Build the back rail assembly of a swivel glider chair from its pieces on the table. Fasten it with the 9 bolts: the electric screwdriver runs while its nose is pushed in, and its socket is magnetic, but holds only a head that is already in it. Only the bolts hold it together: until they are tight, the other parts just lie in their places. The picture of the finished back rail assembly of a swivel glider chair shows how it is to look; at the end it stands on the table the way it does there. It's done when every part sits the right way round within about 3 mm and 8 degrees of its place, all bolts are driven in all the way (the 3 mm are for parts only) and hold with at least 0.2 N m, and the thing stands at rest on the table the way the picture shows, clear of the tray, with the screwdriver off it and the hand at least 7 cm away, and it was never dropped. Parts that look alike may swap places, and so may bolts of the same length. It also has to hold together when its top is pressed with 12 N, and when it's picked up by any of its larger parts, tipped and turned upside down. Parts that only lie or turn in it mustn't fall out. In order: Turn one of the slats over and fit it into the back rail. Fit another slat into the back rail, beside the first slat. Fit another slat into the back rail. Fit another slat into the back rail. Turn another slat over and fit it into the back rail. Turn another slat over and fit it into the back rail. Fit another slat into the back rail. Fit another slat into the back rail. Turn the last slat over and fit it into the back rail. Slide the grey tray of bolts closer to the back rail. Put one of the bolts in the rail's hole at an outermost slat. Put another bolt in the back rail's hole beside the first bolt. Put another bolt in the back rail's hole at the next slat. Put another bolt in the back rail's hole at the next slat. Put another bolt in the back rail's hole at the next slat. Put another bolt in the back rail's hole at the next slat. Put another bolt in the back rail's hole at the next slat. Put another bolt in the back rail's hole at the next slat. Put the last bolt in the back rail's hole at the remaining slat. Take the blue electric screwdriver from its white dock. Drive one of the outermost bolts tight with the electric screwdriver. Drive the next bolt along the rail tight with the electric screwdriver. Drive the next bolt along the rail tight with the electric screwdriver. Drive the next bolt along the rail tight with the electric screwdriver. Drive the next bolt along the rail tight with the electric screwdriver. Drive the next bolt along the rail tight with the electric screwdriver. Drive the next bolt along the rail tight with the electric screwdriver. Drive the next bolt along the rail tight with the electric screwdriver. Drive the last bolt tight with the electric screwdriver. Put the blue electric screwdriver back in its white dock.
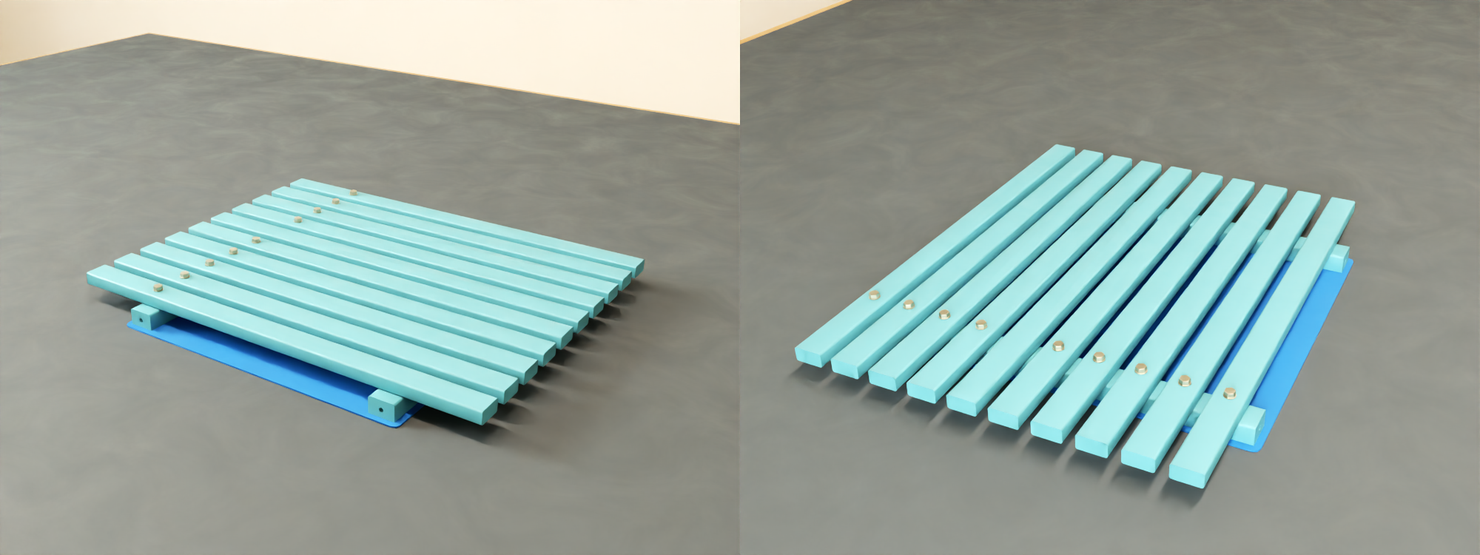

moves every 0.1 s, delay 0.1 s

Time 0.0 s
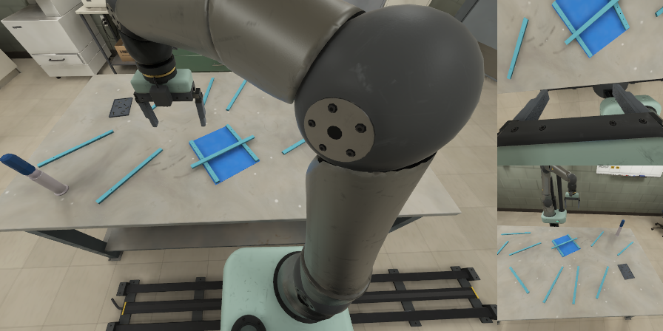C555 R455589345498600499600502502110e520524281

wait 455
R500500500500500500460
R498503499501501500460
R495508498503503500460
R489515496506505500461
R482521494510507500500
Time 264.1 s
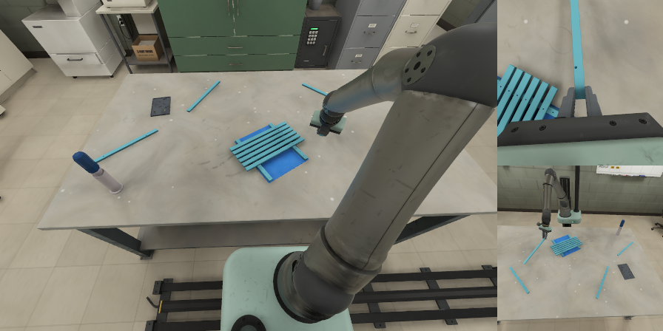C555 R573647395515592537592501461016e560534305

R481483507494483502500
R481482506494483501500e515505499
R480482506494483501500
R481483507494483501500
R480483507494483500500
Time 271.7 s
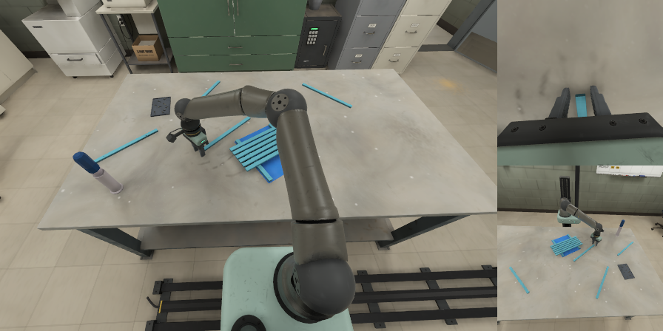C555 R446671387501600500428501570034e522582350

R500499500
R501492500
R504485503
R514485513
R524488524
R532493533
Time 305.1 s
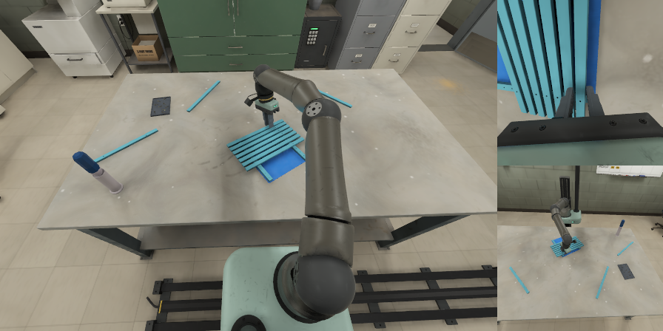C555 R524665423519596480441528576021e548592353

R499485502e499498500
R501475501500502501500
R505469497499505502513
R506475483499510505500
R508487468498514507500
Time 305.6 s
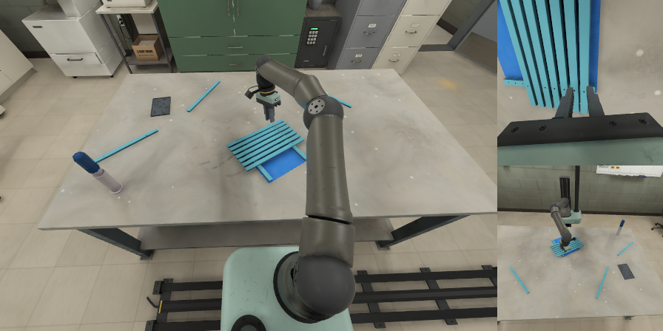C555 R525655423517596479443527578030e548588352

R510493462498516508500
R508496465499517509500
R507496472499517509500e539486479
R507496479499517509500
R505497487499517510500
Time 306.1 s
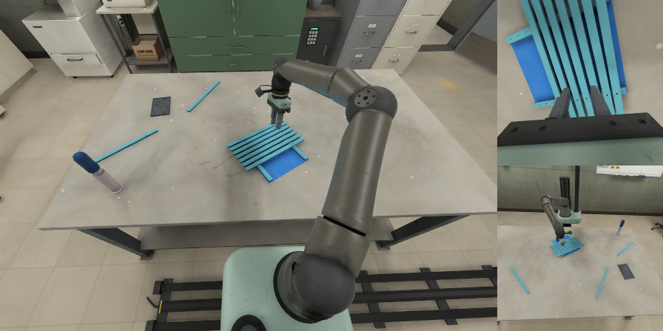C555 R529650406496597475465522591034e570575341

R505496492500516510500
R505496496501516509500
R504496499502517509500
R503496502502517509500
R503496505502516509500
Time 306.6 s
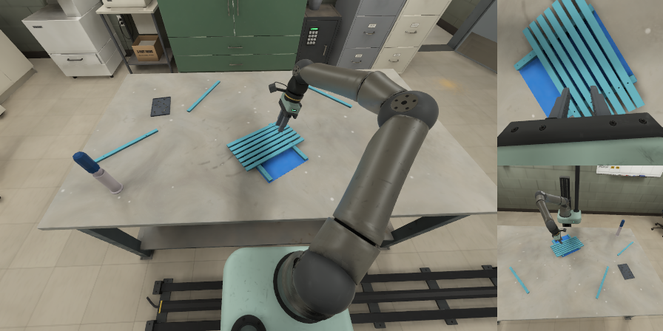C555 R531648402472594482491517598034e583572332

R502495508503516508500
R502495511504516508500
R503496515505516508500
R504496520505516508500
R503496525505516508500e510509497
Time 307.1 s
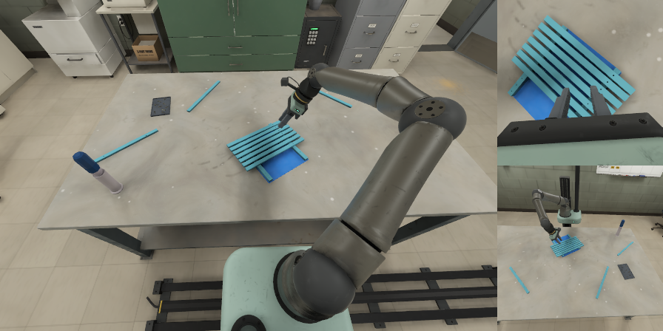C555 R533646407455589499520511597034e591571326

R503496531506516508500
R503497540506516507500
R503496548506516506500
R503497553506514506500
R504496554506512505500
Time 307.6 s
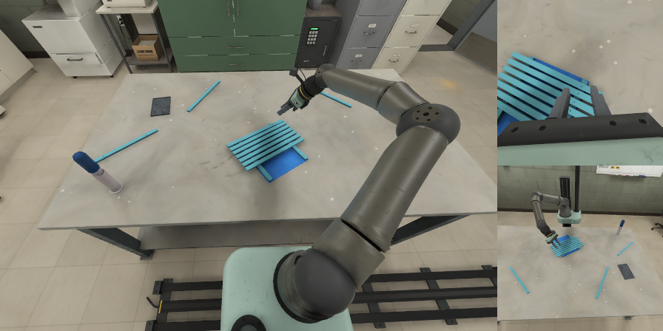C555 R534643427446581523547506588034e592577328

R502497555506511504500
R500498556506510503500
R500498553505509502500
R501497547504508502500
R501497534504506501500
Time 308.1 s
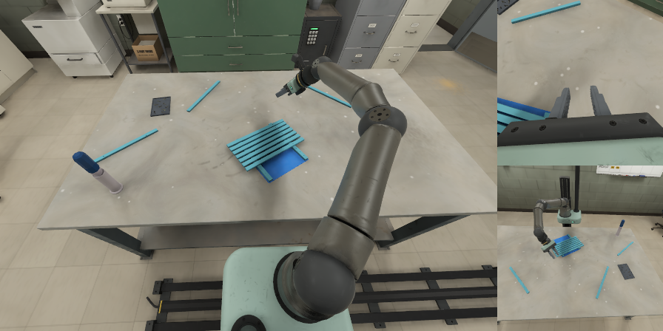C555 R536642456447574541563503577034e579589342

R500499522503504501500
R500499511
R500500504
hold
hold
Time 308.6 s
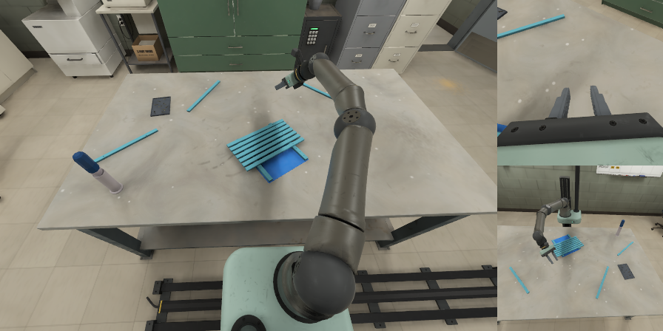C555 R536641467448571547568501573034e570596349

hold
B500499500
B500494500
B500485500
B500475500
B501465500
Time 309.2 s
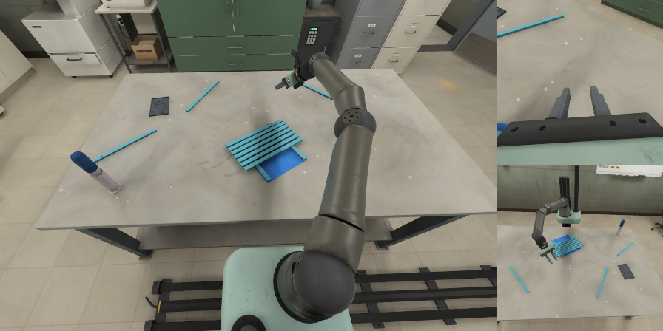C555 R536641467448571547568501573034e571596349

B501456500
B500449499
B501443499
B502438500
B501435500
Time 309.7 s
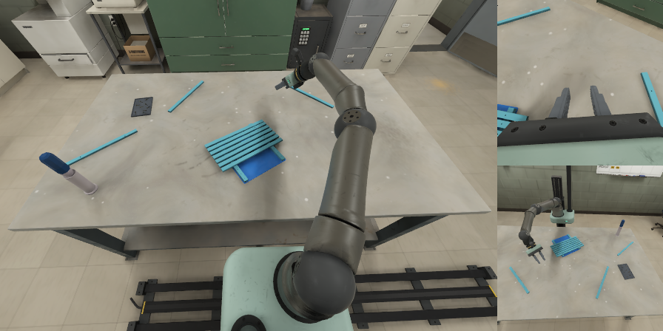C555 R536641467448571547568501573034e571596349

B501433500
B502433499
B501434499
B501437500
B502441500
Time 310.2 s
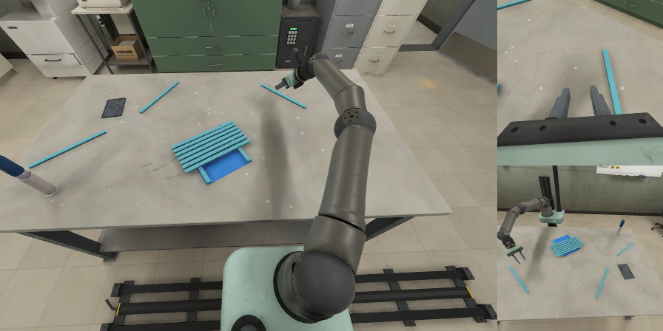C555 R536641467448571547568501573034e570596348

B501447500
B500454500
B501462500
B501470499
B500480499
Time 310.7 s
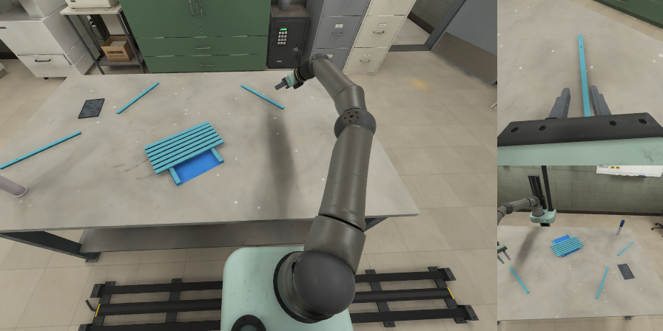C555 R536641467448571547568501573034e570596349

B500490500
hold
R499500500
hold
hold
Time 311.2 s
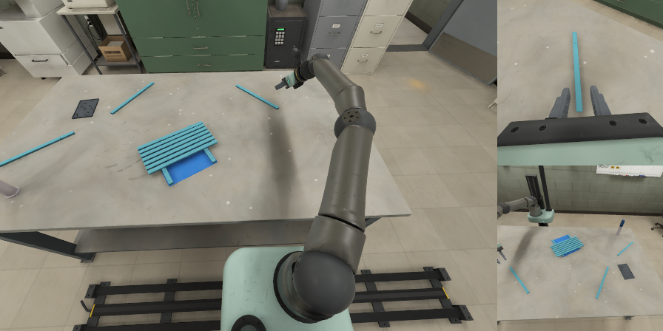C555 R536641467448571547568501573034e570596349

hold
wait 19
R500503500
R499508500
R498517499
R497526498
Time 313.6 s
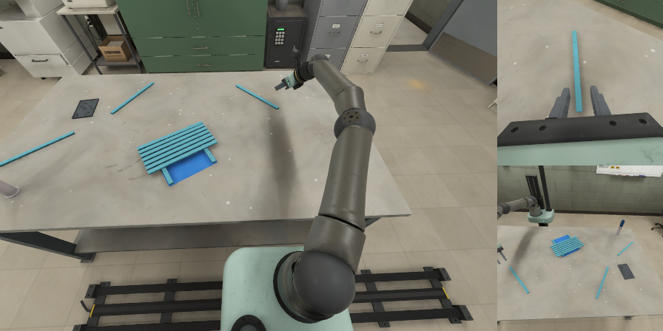C555 R536642467448571547568501573034e571597349

R497533498
R497537498
R497536499
R497533499500499500500
R497527499
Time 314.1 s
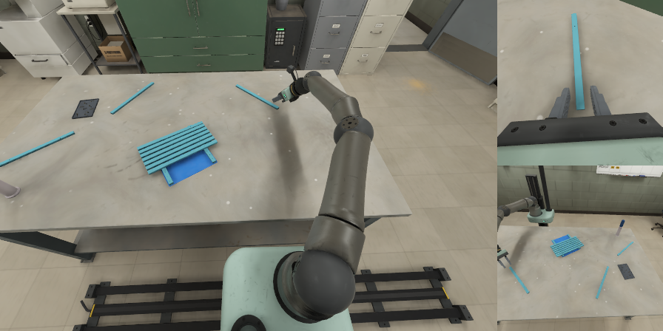C555 R534660466448571547568501573034e573604349

R498519499
R499511499
hold
hold
R500500500500500500466
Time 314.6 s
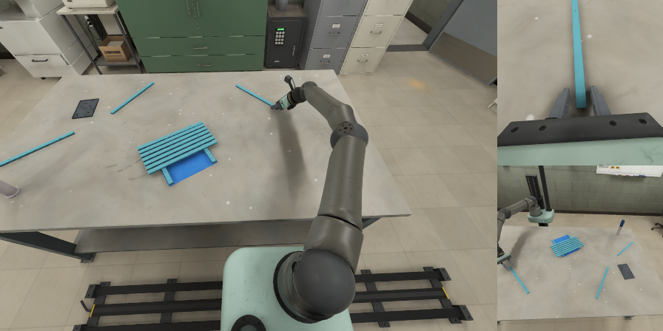C555 R533669466448571547567501574034e573609350

R500500500
hold
hold
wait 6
R500498500
R500491500500501500500
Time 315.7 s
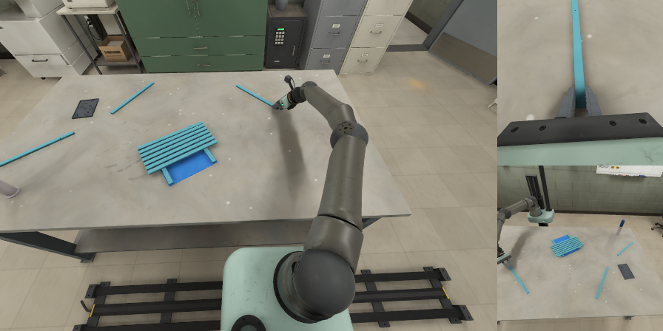C555 R533669466448571547567501574016e572609350

R500483496500502499500
R498475485498505498500
R497472474496508497500
R497472464495511496500
R497474458493512495500
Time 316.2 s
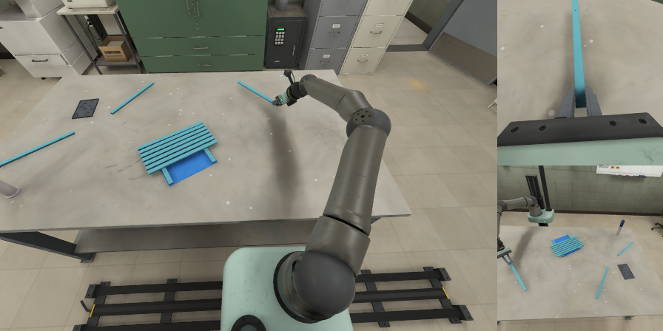C555 R532658458455575549574501567016e577593345

R495474455492513495500e486433473
R494474455492514495500
R494473455491514495500
R495472455490513495500
R495472456489513495500
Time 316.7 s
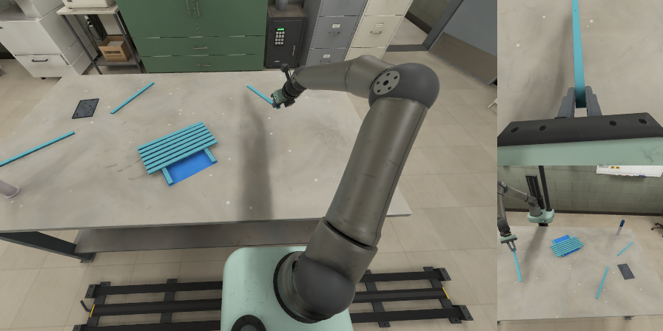C555 R530643434476585546589501545016e568556329

R495471456489513496500
R494471457488513496500
R495470458487513497500e481476473
R494470460486512497500
R496471462486511498500
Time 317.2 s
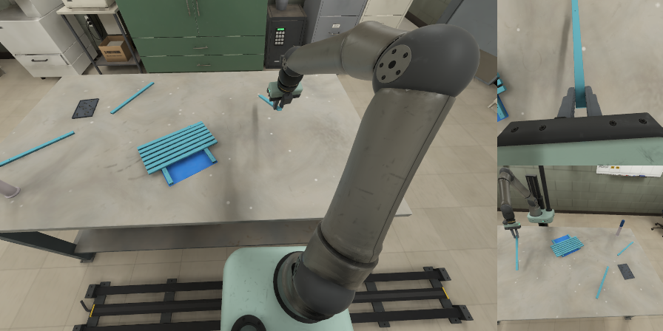C555 R528627410492595531598502520016e553537312

R495472466485510498500
R495474471484508499500
R495482480484506499500
R496493487486504500500
R497511492492502500500
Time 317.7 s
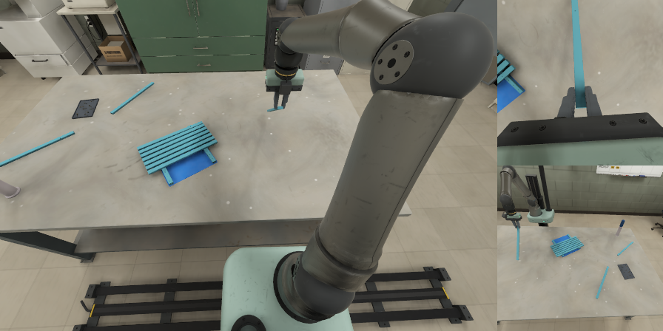C555 R526615394498600504600501503016e548532306

R498526492
R498534484
R499537476
R500539473
R500541474
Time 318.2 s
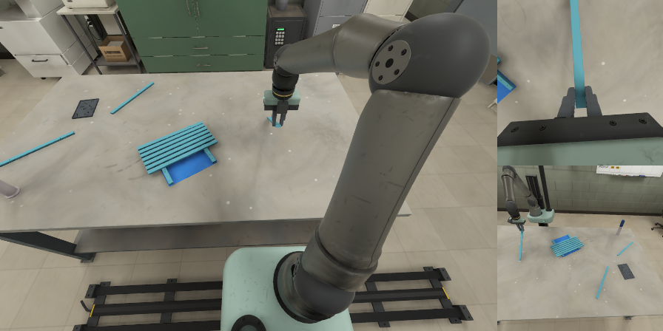C555 R525631385499600500600501502016e548533307

R500542477e505504506
R500543480
R501545484
R500544488
R500542492
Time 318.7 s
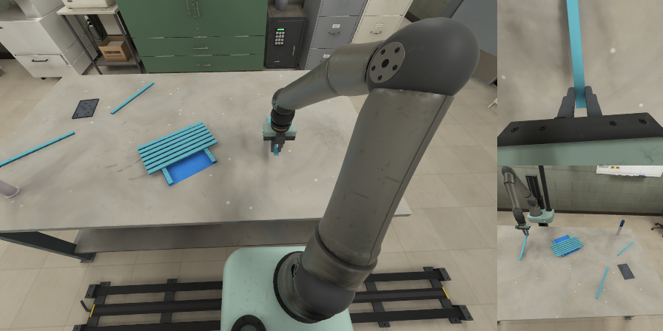C555 R526655375498600501600502502017e549534310

R501537495
R501527497
R500517498
R500509499
hold
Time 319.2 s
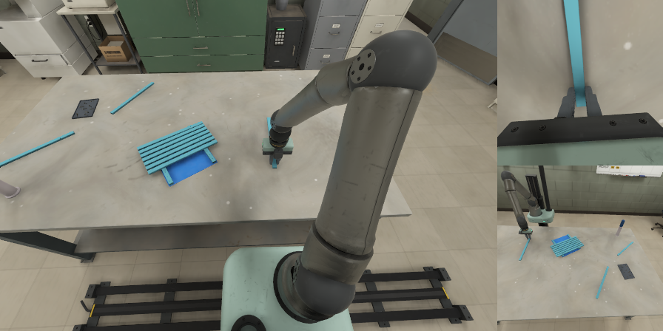C555 R526670373498600500600502502016e549541319

hold
R500501500499500500500
hold
hold
R500501500499500500518
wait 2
R500500500
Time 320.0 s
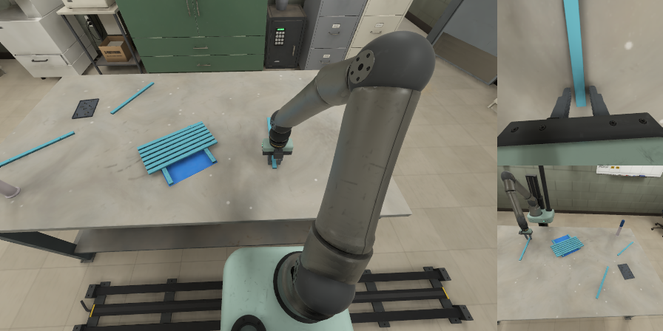C555 R526670373498600499600502502034e549541320

R500497500
R500491501
R500486506
R499485517
R499488530
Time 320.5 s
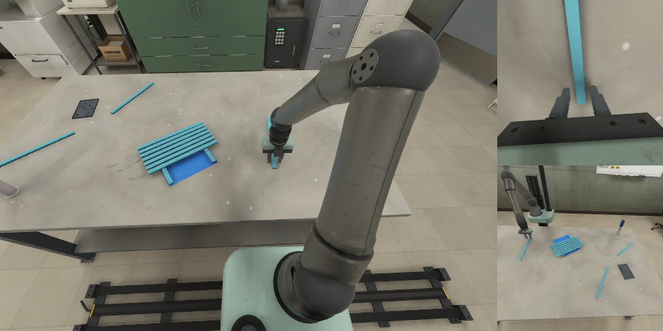C555 R526667374498600499600502502034e549540318

R498494541
R498498547
R499500549e503525527
R499500549
R499500550
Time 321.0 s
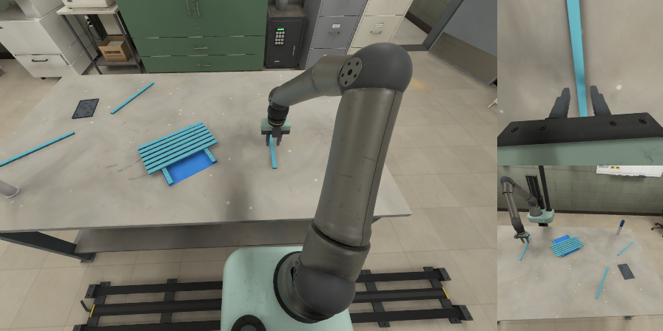C555 R525663396498600499600502502034e550549329

R499499550
R500499549
R499499547
R499500541
R500500532
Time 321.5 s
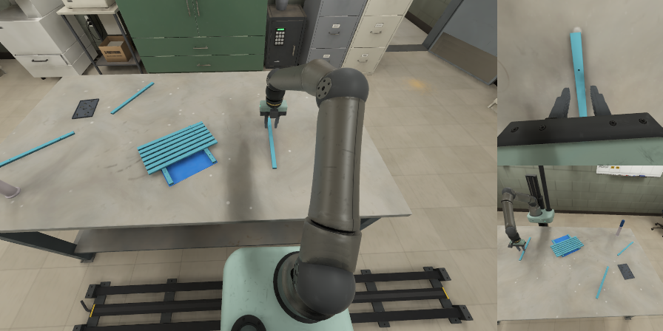C555 R524663422498600498600502502034e547567343

R500500522
R500500514
hold
hold
hold
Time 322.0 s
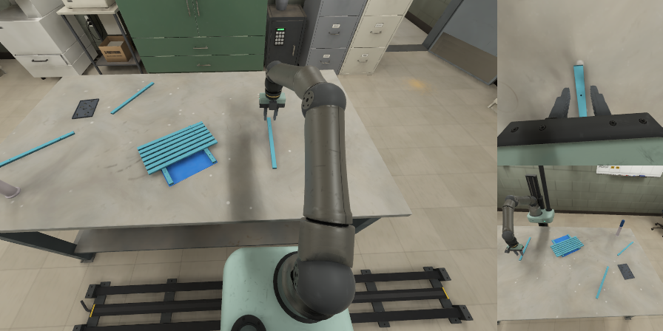C555 R524663433498600499600502502034e544578349

hold
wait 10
R500501500
R500508500
R500515500
R500517500
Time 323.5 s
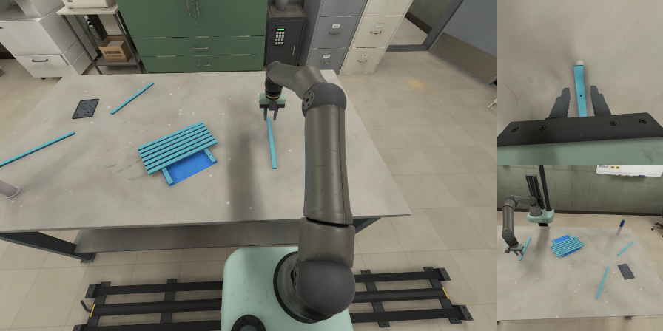C555 R524664433498600499600502502034e544578349

R501515500
R501509500
R500503500
hold
R500500500500500500466
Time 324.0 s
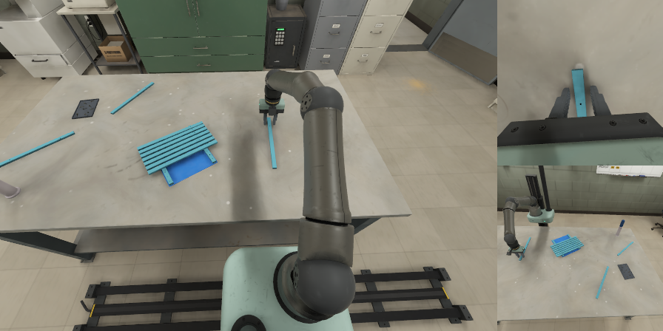C555 R525671433498600499600502502034e544581350

hold
hold
hold
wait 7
R499494499
R498487498
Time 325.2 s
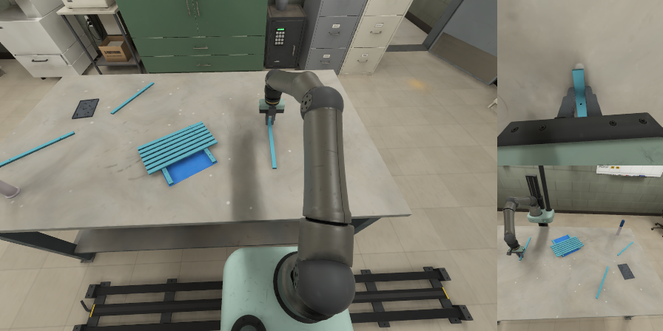C555 R525671433498600499600502502016e544581350

R494476495500501500500e502486493
R489469491500503500500
R480470485500508500500
R469479478500513500500
R464489474500516500500
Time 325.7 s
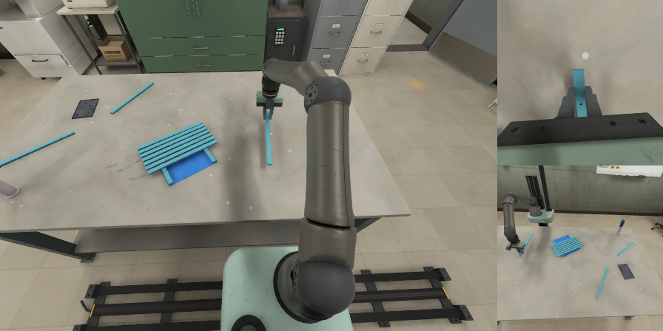C555 R519658429498600500600502496016e543571346

R463495474500517500500
R463499475500517500500
R463501475500518500500
R464501474500518500500
R464501474500517500500
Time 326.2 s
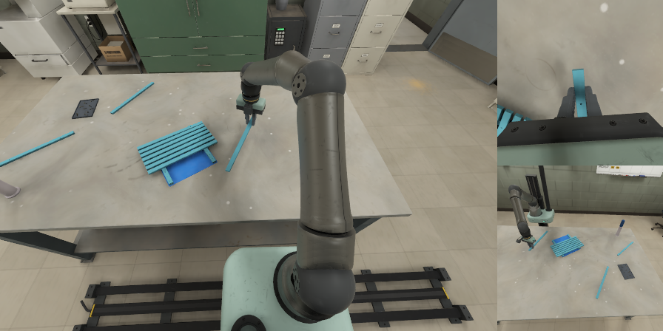C555 R499655416499600501593502464016e532559338

R465500474500517500500
R464500475500518500500
R463500476500518499500e479494490
R462501475499517499500
R463500475500517500500
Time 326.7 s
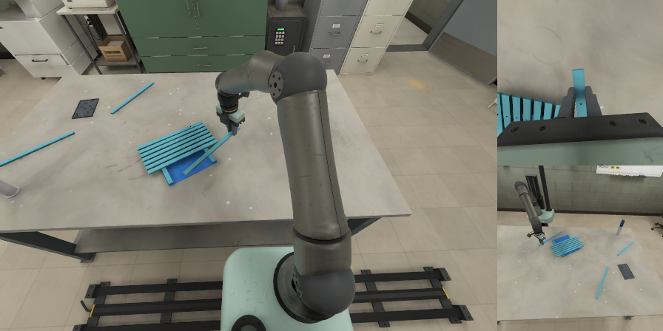C555 R479655402500600502576502435016e520553332

R464499475500517500500
R468506477500515500500
R474515481500512500500
R483518488500508500500
R493516495
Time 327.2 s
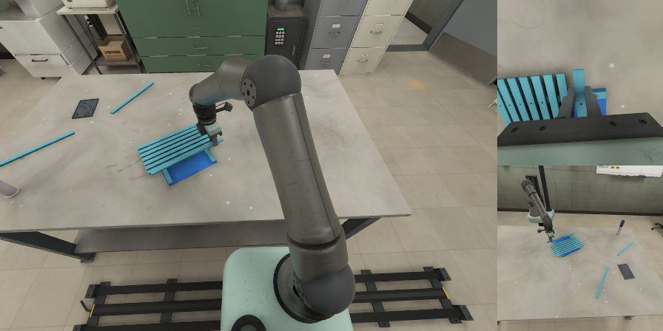C555 R461659389501600502553501415016e508552327

R498510499500501501500
hold
R500500500
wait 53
R501500500
R501501500
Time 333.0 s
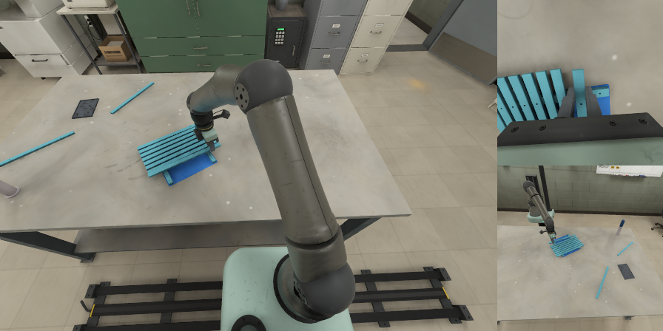C555 R459663388501600502550502414016e505554328

R501502501
R501504500
R501506500
R500506500
R499505500
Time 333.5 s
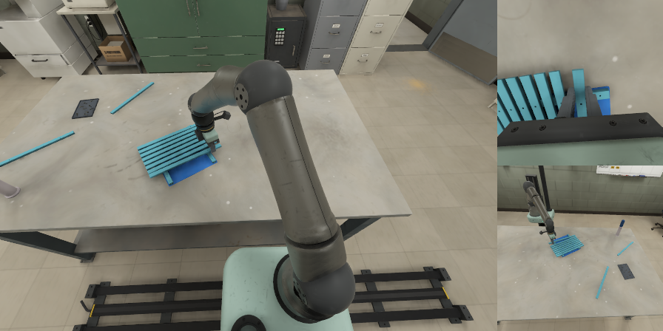C555 R460665388501600502550502414016e505555328

R500505500
R500504500
R500502500
hold
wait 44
R500501500500500499514
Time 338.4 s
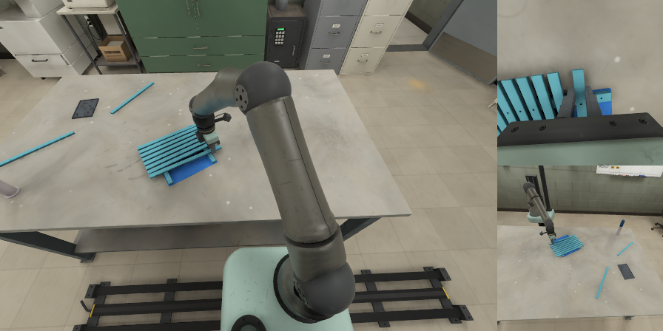C555 R460667388500600502550502414016e505556329

R500501500500500499505
hold
hold
R500500501502500500500
R500498501507500503500
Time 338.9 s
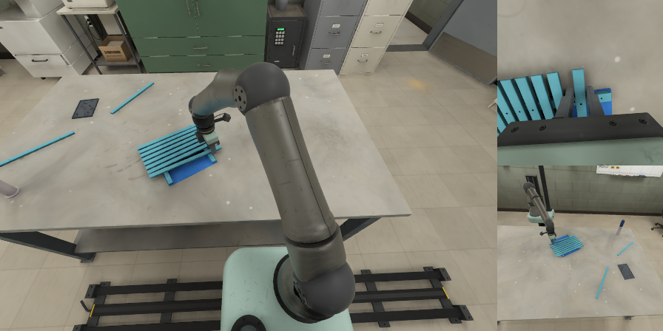C555 R460667388501600502550502414021e505556329

R501497500512500507500
R501496500514500509500
R499497500514500508500
R498498502509500505500
R498499504
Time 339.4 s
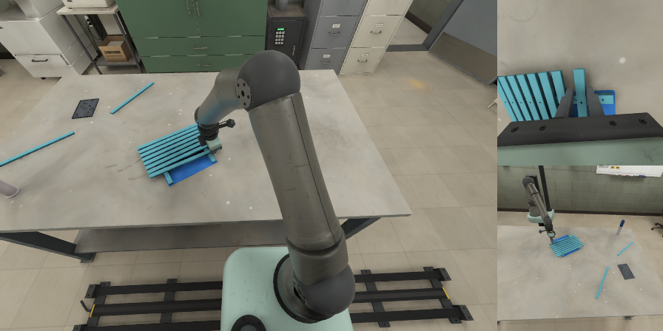C555 R460666388488596524549526417021e506548322

R498500505
R497500504
R497500504
R497500504
R498500502
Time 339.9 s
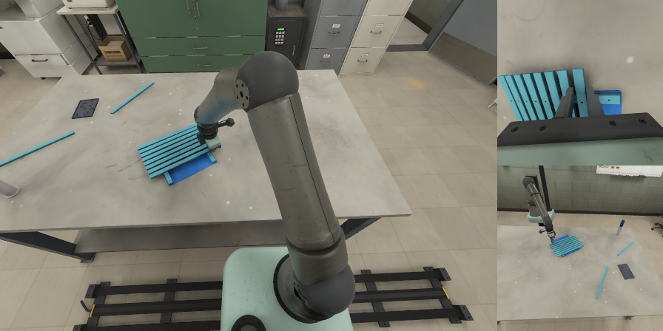C555 R458665391488596525548527417021e506549322

hold
hold
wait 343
R500498500
R501491500
R502482502
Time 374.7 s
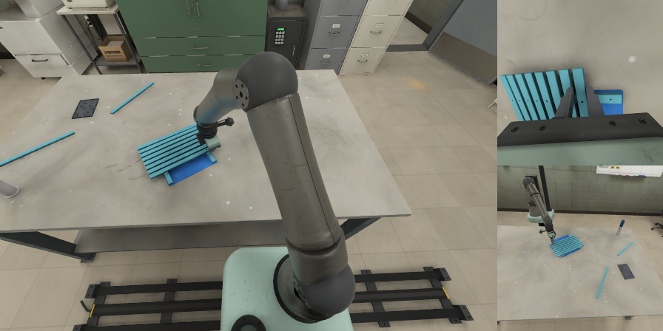C555 R458665391488596525548527417021e506549322

R504473507500499499500
R507470516501498497513
R512474530502496492500e504503506
R516482541503494488500
R517490546503493486500
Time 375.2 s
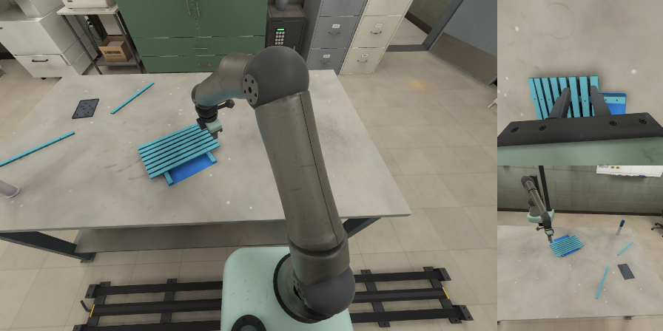C555 R462651401495596526554525420034e509546321

R516492545505492486500
R516493546506491486500
R517493545506491486500
R517494545507491486500
R517494545508491486500
